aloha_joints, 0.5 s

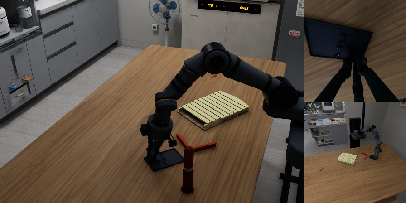R joints -7 -17 52 91 -29 31 21, 667 168 19, 24 -7 -97, -22 97 -12, 13. Torso joints 704. Base. Camera 192 1249 945, 34 -80 -49, -92 -39 -2
[-0.121, -0.299, 0.909, 1.593, -0.506, 0.543, 0.361, 0.10, 0.704, 0.000, 0.000, 0.000]

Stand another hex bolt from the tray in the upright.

[-0.122, -0.298, 0.912, 1.594, -0.510, 0.541, 0.367, 0.07, 0.704, 0.000, 0.000, 0.000]
